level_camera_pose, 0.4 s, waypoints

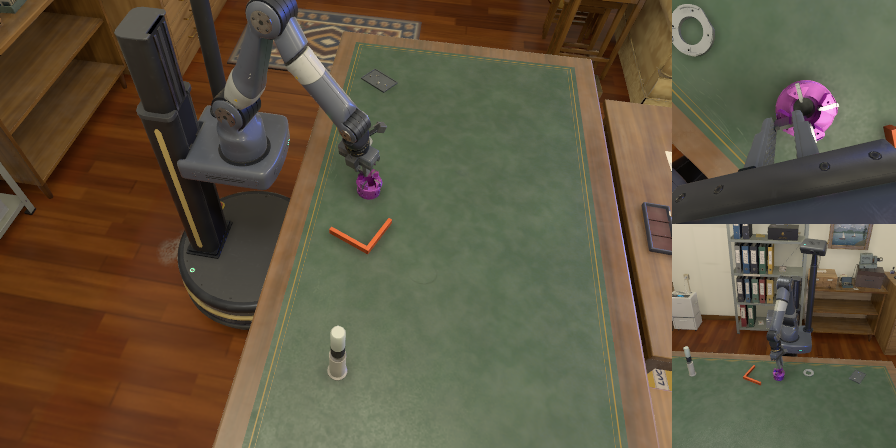R 82 1126 1033, 14 97 20, 81 0 -59, 22. Base. Camera 1205, 0 80 59, 100 0 0
R521782508514597520581500441022 B500500500

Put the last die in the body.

R520782508514597519581500441000
